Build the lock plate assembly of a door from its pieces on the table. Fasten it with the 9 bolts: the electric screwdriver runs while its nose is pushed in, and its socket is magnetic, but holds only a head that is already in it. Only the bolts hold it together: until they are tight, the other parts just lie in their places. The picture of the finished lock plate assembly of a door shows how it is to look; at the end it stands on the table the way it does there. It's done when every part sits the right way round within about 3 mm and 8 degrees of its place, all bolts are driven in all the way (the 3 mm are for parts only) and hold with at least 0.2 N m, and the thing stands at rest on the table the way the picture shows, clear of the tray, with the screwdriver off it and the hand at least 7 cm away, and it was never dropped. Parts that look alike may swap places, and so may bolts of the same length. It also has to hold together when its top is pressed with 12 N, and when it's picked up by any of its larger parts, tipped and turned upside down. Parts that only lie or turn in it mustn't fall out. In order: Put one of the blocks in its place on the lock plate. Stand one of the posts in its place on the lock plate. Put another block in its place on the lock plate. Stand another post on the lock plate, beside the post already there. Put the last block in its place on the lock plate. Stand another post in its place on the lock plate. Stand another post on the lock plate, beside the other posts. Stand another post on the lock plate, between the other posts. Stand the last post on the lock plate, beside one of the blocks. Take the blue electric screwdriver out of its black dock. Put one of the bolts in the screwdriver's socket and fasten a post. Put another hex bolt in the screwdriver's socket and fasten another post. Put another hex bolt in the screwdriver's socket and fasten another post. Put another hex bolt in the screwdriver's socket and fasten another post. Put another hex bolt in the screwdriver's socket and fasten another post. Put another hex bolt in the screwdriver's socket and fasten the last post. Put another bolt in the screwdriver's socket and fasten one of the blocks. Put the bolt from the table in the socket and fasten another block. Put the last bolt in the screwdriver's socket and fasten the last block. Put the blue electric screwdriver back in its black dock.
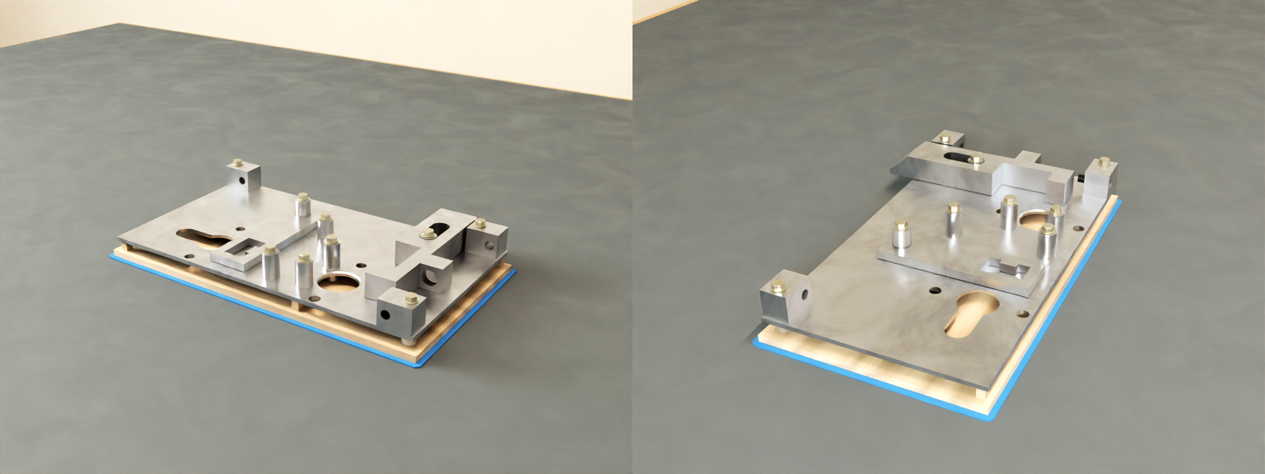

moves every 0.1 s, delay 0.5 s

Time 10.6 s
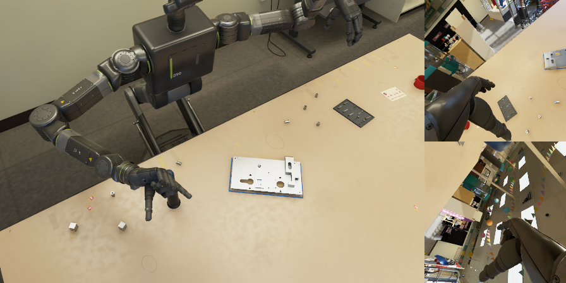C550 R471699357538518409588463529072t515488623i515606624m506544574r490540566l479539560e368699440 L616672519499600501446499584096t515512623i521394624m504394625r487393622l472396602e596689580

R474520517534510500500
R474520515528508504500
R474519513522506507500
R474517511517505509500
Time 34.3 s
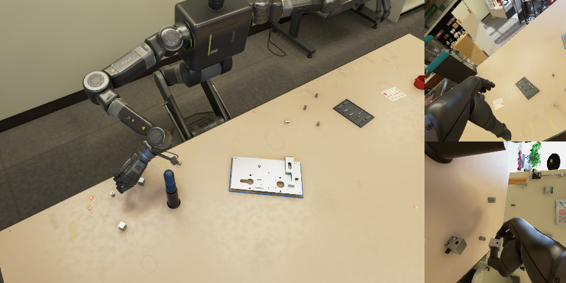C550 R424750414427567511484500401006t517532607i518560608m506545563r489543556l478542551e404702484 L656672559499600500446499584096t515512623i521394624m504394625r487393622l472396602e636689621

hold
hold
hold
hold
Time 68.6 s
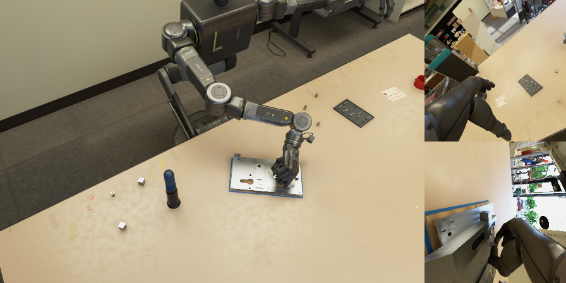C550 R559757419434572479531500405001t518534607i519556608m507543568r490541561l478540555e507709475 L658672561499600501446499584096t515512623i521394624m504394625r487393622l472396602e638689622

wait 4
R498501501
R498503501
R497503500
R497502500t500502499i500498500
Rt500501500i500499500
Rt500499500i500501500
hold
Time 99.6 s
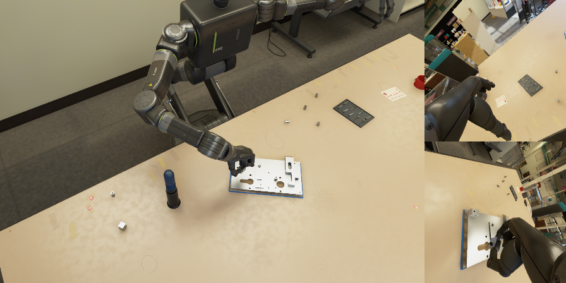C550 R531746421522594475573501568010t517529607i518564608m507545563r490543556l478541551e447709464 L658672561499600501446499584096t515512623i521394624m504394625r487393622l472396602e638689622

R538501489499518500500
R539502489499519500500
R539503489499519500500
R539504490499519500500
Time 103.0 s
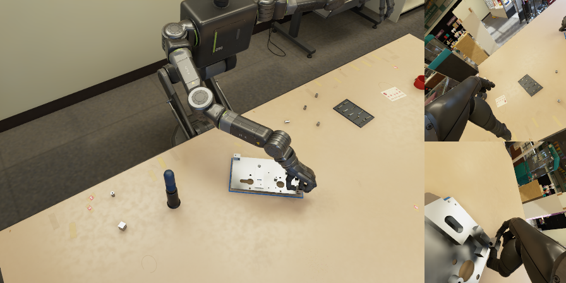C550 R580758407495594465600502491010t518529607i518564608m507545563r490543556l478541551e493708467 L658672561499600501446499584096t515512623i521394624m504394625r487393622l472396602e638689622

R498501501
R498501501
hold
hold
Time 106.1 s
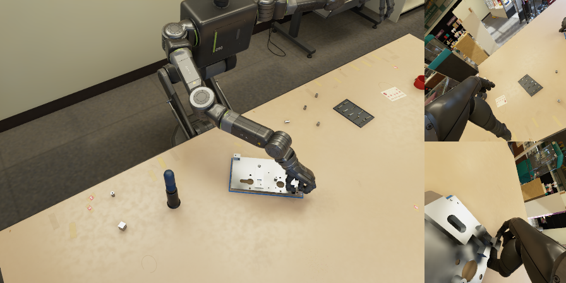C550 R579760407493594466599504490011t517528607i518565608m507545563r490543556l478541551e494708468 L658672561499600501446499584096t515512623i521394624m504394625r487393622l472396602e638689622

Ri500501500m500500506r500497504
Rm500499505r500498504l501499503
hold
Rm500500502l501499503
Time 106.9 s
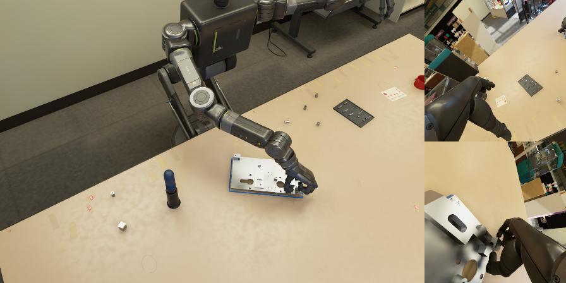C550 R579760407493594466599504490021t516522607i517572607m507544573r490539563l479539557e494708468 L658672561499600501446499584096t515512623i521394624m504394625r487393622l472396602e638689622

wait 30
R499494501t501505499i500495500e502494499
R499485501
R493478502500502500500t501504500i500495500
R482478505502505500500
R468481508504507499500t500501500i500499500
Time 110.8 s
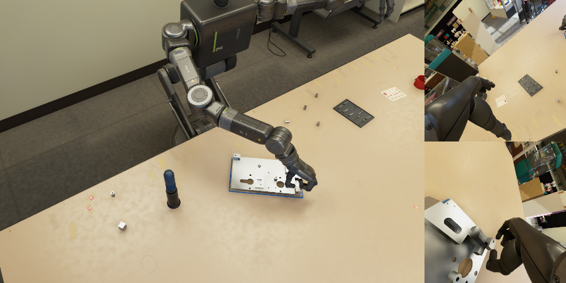C550 R578754408492594466599504489014t517527606i517567608m507544574r490540566l479539559e492705466 L658672561499600500446499584096t515512623i521394624m504394625r487393622l472396602e638689622

R444494510505508499500t500497502i499506502m499500502r500500502l500500502
R444495509505508499500m499500502r500500502
R445496508505508498500m500500502r500500502
R445497508505508498500m500500501r500500501
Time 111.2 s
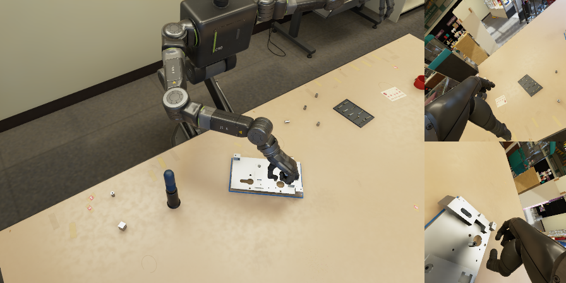C550 R557748413491596474597503475006t518531605i518560606m507544572r490540564l479539558e466704461 L658672561499600501446499584096t515512623i521394624m504394625r487393622l472396602e638689622

R445498507505508498500
R445498507504508498500m500500501e454492518
R445499506504507498500
R445499505504507498500
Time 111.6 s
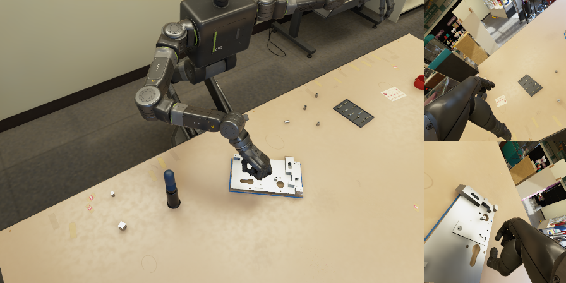C550 R534746417490598481593502464010t518529606i518565607m506544573r490540565l479539559e444703464 L658672561499600500446499584096t515512623i521394624m504394625r487393622l472396602e638689623

R445499504504507498500
R444500502504508498500
R445499500504508498500
R445499499504507498500
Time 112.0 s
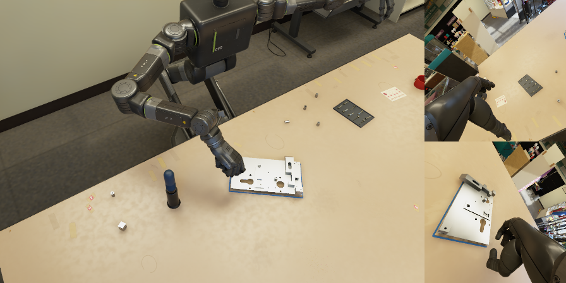C550 R514746420491599487589502455011t518528607i518566608m506544574r490540566l479539560e428701469 L658672561499600501446499584096t515512623i521394624m504394625r487393622l472396602e638689622

R445499498503507497500
R444500497503508497500
R444501496503508497500
R445502495503508497500
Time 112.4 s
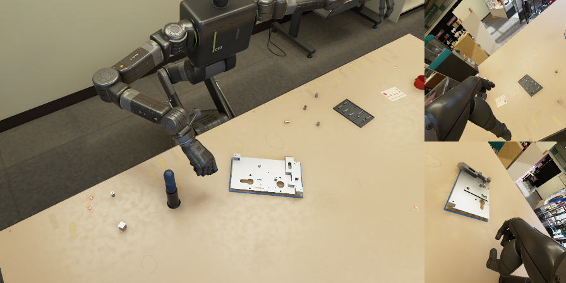C550 R488746421494600494583501444011t518528607i518566608m506544574r490540566l479539560e408696483 L658672561499600501446499584096t515512623i521394624m504394625r487393622l472396602e638689622

R444502494503508497500
R445503492504508497500
R444503489503508497500
R445504487503508497500e496501507
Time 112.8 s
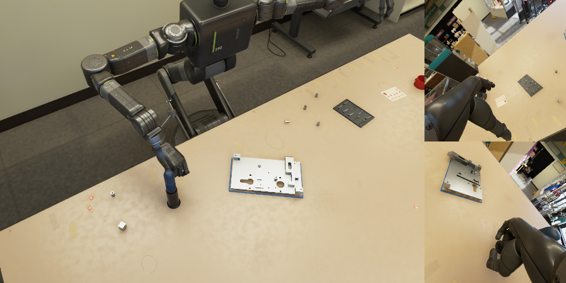C550 R468746420497600498577501437011t518528607i518566608m506544574r490540566l479539560e399692492 L658672561499600501446499584096t515512623i521394624m504394625r487393622l472396602e638689622

R447506486503508497500
R450508484503508497500
R456510484502507497500
R464513486502506497500
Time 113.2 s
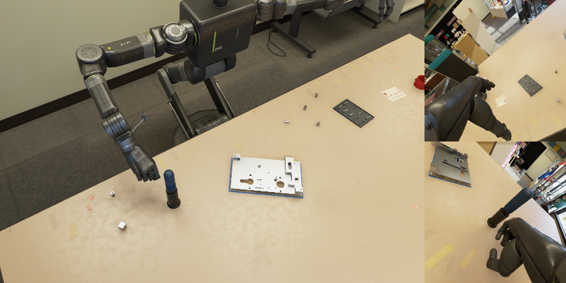C550 R445747417502600503569501428011t518528607i518566608m506544574r490540566l479539560e394688501 L658672561499600500446499584096t515512623i521394624m504394625r487393622l472396602e638689622

R474517489501506498500
R484520493501504499500
R493519497500502500500
R499514500
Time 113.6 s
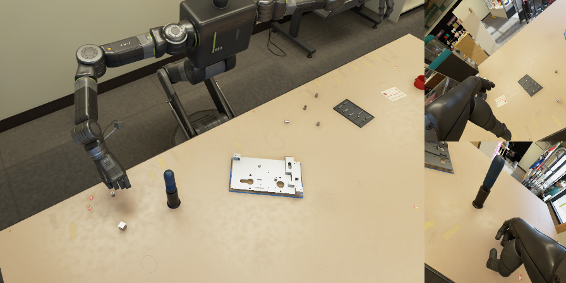C550 R421751410509599507560500420011t518528607i518566608m506544574r490540566l479539560e394689500 L658672561499600501446499584096t515512623i521394624m504394625r487393622l472396602e638689622

hold
hold
hold
R500499500
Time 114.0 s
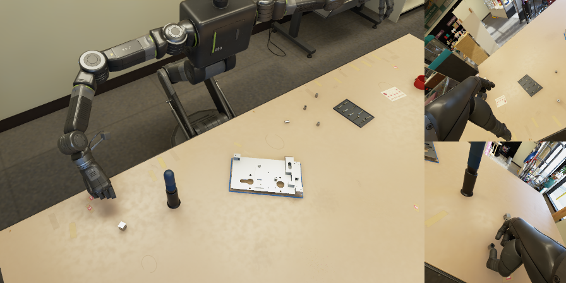C550 R413759407512599508555500417011t518528607i518566608m506544574r490540566l479539560e397692496 L658672561499600501446499584096t515512623i521394624m504394625r487393622l472396602e638689622

hold
hold
hold
hold
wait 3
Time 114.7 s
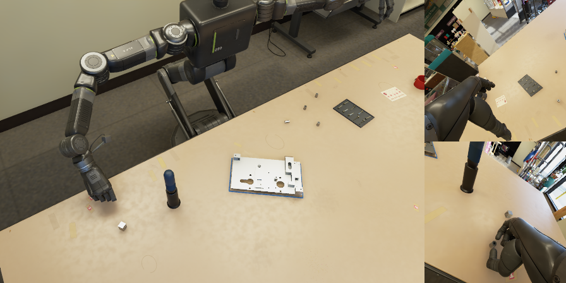C550 R413761407511599508555500416011t518528607i518566608m506544574r490540566l479539560e397692496 L658672561499600501446499584096t515512623i521394624m504394625r487393622l472396602e638689622

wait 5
R501500500
R503503499
R504505499
R503506499
R501504500
R500502500
hold
hold
Rt500505499i500495500
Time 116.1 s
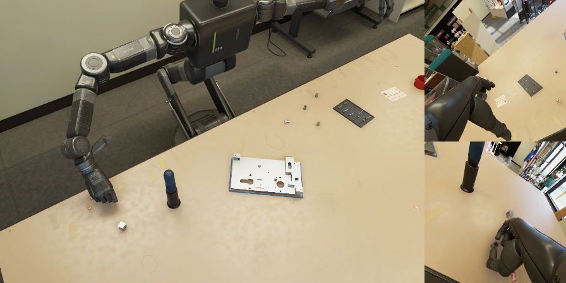C550 R414763406511599508555500416011t518528607i518566608m506544574r490540566l479539560e397693495 L658672561499600501446499584096t515512623i521394624m504394625r487393622l472396602e638689622

hold
Rt500504500i501495500
Rt500502500i501495500
Ri501495500
Rt500502500i500495500
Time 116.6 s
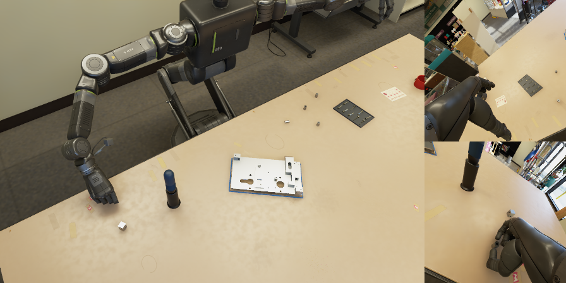C550 R414764406511599508555500416011t518528607i518566608m506544574r490540566l479539560e398693495 L658672561499600501446499584096t515512623i521394624m504394625r487393622l472396602e638689622

Rt500499500i500499500
Rt500501499i500499499m500500499r500500499l500500499
Rm500500497r500500497l500500497
Rt500503499i500497499
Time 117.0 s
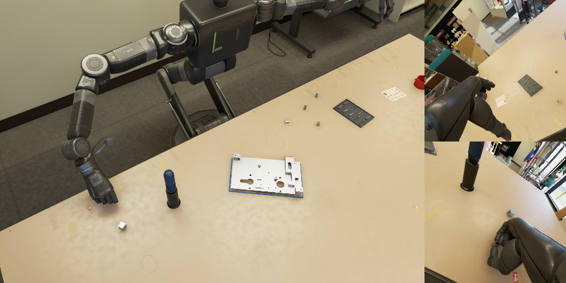C550 R414764406511599508555500416003t518533606i519559608m506544574r490540566l479539560e398693495 L658672561499600501446499584096t515512623i521394624m504394625r487393622l472396602e638689622

Rm500500497r500500497
Rm500500497r500501498l500501498
Rr500501498
hold
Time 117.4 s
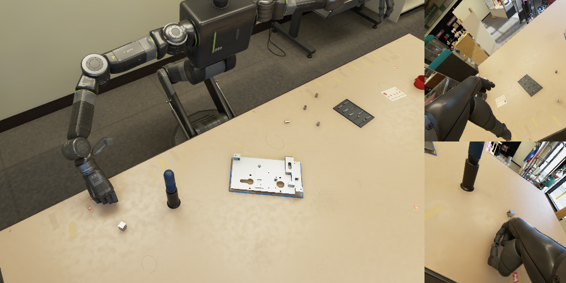C550 R414764406511599508555500416003t517533606i519558608m506544574r490540566l479539559e398693495 L658672561499600501446499584096t515512623i521394624m504394625r487393622l472396602e638689622

Rm500500499
hold
hold
hold
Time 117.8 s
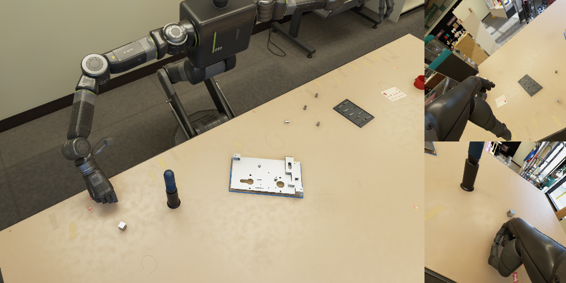C550 R414764406511599508555500416002t517534606i518557608m506544569r490541562l478540556e398693495 L658672561499600501446499584096t515512623i521394624m504394625r487393622l472396602e638689622

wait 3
R501493501
R501486501
R502479501499498501500
R506476502497496504500
R515477504495493507500
R524480506492491510500
R531486508491489511500
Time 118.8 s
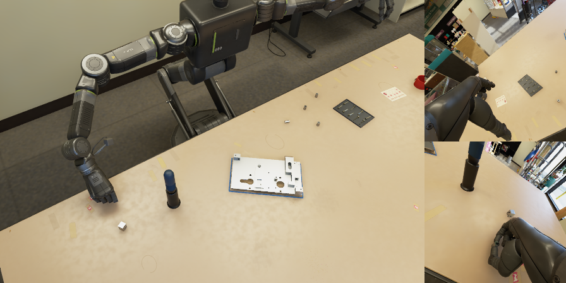C550 R414763406511599508555500416002t517534606i518557608m506544568r490541561l478540555e397692495 L658672561499600501446499584096t515512623i521394624m504394625r487393622l472396602e638689622

R536489510490489511500
R540493511490489511500
R543494512490489510500
R546495512489488509500
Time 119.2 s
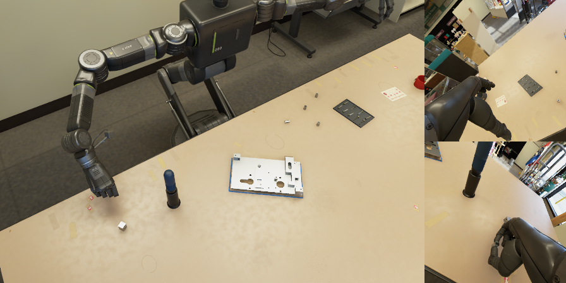C550 R417755407506600504559500420002t517534606i518557608m506544568r490541561l478540555e395690498 L658672561499600501446499584096t515512623i521394624m504394625r487393622l472396602e638689622

R547497513488488509500
R549498513488488509500
R549499513488489508500
R551499513487489508500
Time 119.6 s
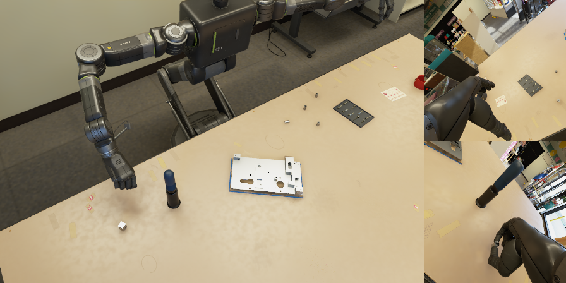C550 R433750411488598487573500432002t517534606i518557608m506544568r490541561l478540555e393687503 L658672561499600501446499584096t515512623i521394624m504394625r487393622l472396602e638689622

R552500515487489507500
R552501515487489507500
R553502514486489506500
R551504512486489505500e519515476
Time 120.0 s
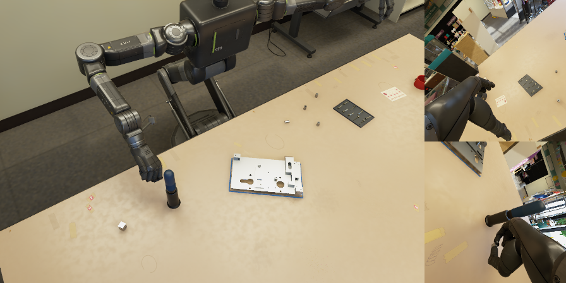C550 R453749415479592468584500445002t517534606i518557608m506544568r490541561l478540555e394688500 L658672561499600501446499584096t515512623i521394624m504394625r487393622l472396602e638689622

R548505512487489505500
R542506512487490504500
R537512513488491504500
R528514510490493503500
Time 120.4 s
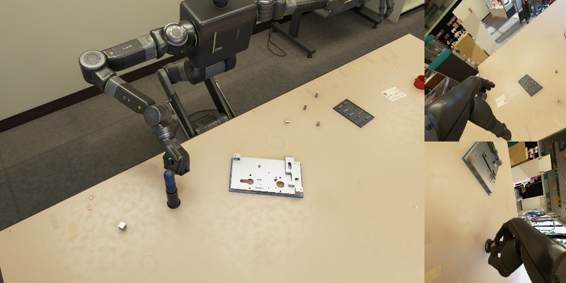C550 R475749421476582448591500459002t517534606i518557608m506544568r490541561l478540555e399693493 L658672561499600501446499584096t515512623i521394624m504394625r487393622l472396602e638689622

R520517507493495502500
R511518503496497501500e509509493
R504517501498498500500
R500510500
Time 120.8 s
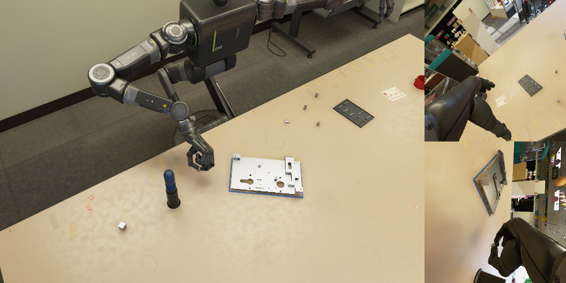C550 R493751424480570432596500472002t517534606i518557608m506544568r490541561l478540555e406698485 L658672561499600501446499584096t515512623i521394624m504394625r487393622l472396602e638689623

hold
hold
hold
hold
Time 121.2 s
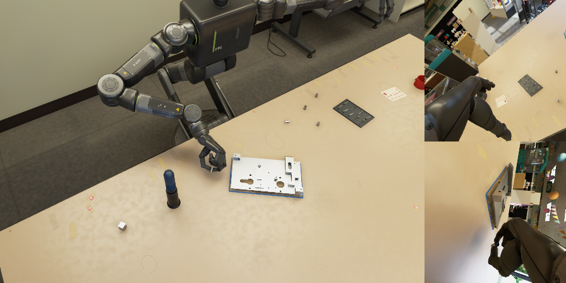C550 R503758427483562423598500479002t517534606i518557608m506544568r490541561l478540555e412705481 L658672561499600501446499584096t515512623i521394624m504394625r487393622l472396602e638689622

R499500500
R499501500
R499504500
R500505501
R500506501
R500504501t500501500i500499500
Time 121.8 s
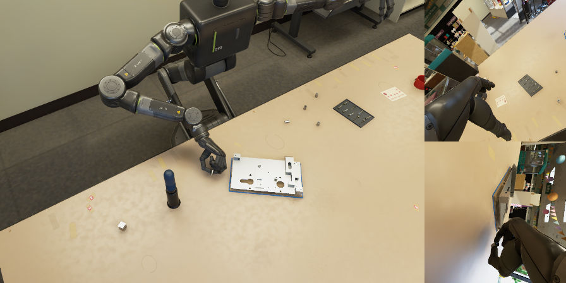C550 R503760427484561423598500480002t517534606i518557608m506544568r490541561l478540555e412706481 L658672561499600501446499584096t515512623i521394624m504394625r487393622l472396602e638689622

Rt500499500i500501500
hold
R499499500t500498500i500502500
Rt500497500i500502499
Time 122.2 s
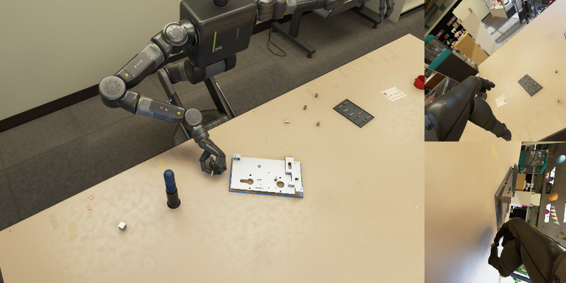C550 R503762427484561423598500480002t517534606i518557608m506544568r490541561l478540555e413706481 L658672561499600501446499584096t515512623i521394624m504394625r487393622l472396602e638689622

Rt500496500i499504500
Ri499506500m500500503r500500502l500500502
Rm500500504
Rm500500505
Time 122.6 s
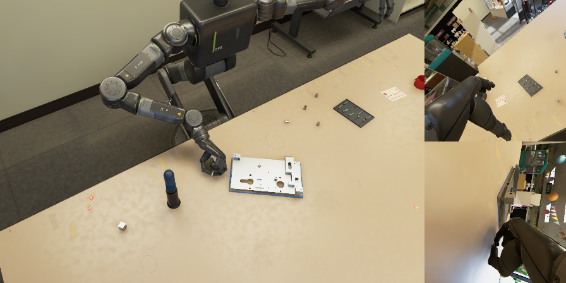C550 R503763427484561423598500480003t517533607i518558608m506544568r490541561l478540555e413707480 L658672561499600501446499584096t515512623i521394624m504394625r487393622l472396602e638689622

Rr500500502l500500502
hold
Rr500500502
Rm500500501r500499502l501499501
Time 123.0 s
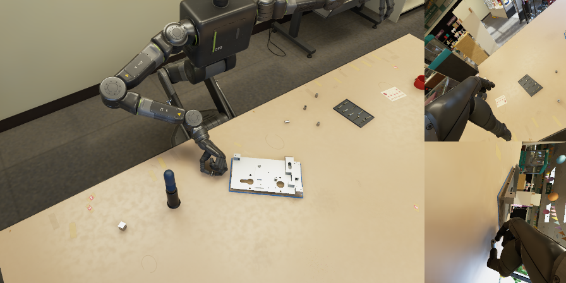C550 R503763427484561423598500480010t517529606i518564608m506544570r490541562l478540556e413707480 L658672561499600501446499584096t515512623i521394624m504394625r487393622l472396602e638689622

hold
hold
hold
hold
hold
